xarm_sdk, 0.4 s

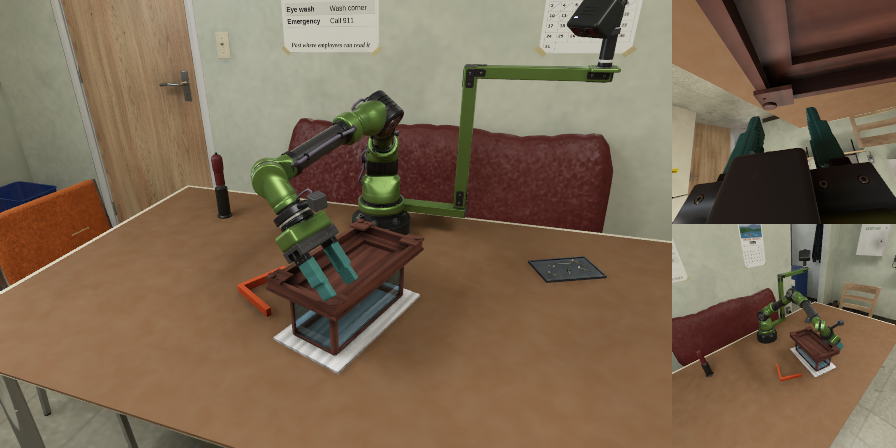R 569 81 182, 20 63 -75, -95 30 0, 52. Camera 1206 332 625, -84 -33 -43, -35 94 -3
arm.set_servo_cartesian([568.6, 81.4, 181.6, 180.0, 41.2, -107.3])
arm.set_gripper_position(468)

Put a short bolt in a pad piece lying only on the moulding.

arm.set_servo_cartesian([545.6, 165.3, 186.5, 186.9, 48.4, -104.8])
arm.set_gripper_position(106)
